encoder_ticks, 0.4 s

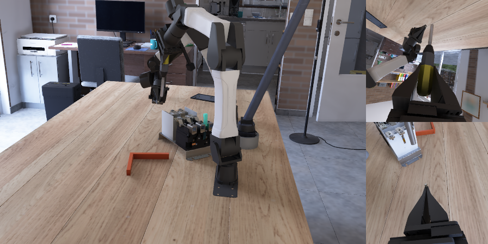R joints -8 27 105 68 39 58, 371 -188 849, -9 80 -59, 98 19 11, 1. L joints 54 6 74 49 91 6, 315 -60 1047, 47 -63 -62, 77 64 -7, 30. Camera 65 1336 1302, 12 -94 -33, -99 -14 3
1952,2350,3238,2818,2490,2710,1,2667,2112,2887,2601,3082,2112,30

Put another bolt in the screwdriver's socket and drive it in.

2069,2358,3245,2839,2407,2741,0,2667,2112,2887,2601,3082,2112,20
